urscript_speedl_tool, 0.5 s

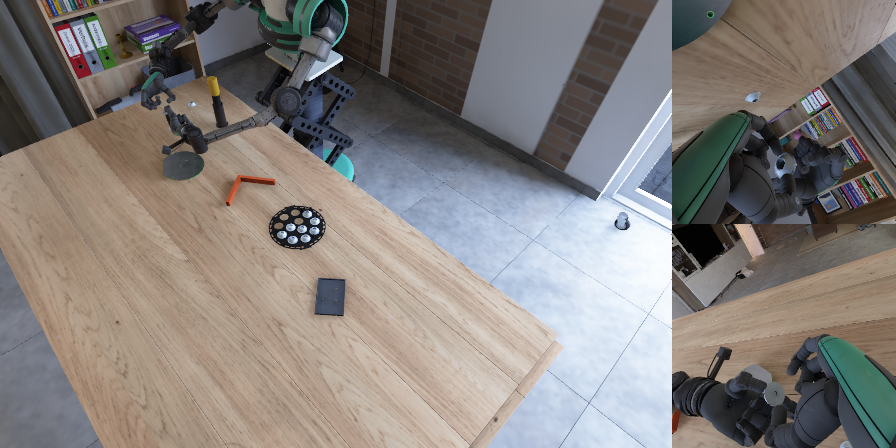R -605 879 1320, 58 51 -64, -76 7 -64, 23, tips 16 20 107, 17 74 108, 6 43 74, -10 41 64, -21 39 59. L -597 885 1313, -54 -53 65, 29 -84 -45, 13, tips 18 -27 106, 18 -67 108, 6 -45 64, -10 -42 58, -21 -41 53. Base. Camera 1774, 1 75 66, 100 -1 0

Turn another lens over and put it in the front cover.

speedl(in_tool([-0.043, -0.007, -0.020, 0.07, -0.45, -0.19]), a=5) # right
rq_move(190) # right
set_thumb([0.002, -0.002, 0.000]) # right
set_index([0.000, 0.003, 0.000]) # right
set_middle([0.000, 0.000, 0.000]) # right
set_ring([0.000, -0.002, 0.001]) # right
set_little([0.000, 0.001, 0.002]) # right
speedl(in_tool([-0.023, 0.049, -0.127, 0.42, -0.14, 0.09]), a=5) # left
rq_move(255) # left
set_thumb([0.000, 0.000, 0.000]) # left
set_index([0.000, 0.000, 0.000]) # left
set_middle([0.000, 0.000, 0.000]) # left
set_ring([0.000, 0.000, 0.000]) # left
set_little([0.000, 0.000, 0.000]) # left
set_base([0.000, 0.000, 0.000])
